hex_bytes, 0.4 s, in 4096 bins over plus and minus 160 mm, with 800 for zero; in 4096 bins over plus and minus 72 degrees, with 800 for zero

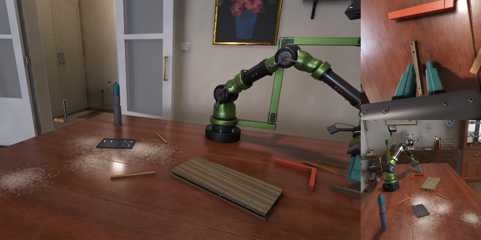R 533 330 584, -35 85 -39, 36 50 79, 23. Camera 371, 1 27 96, 100 -3 0

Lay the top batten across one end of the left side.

86A78B7B178F7DD803B67
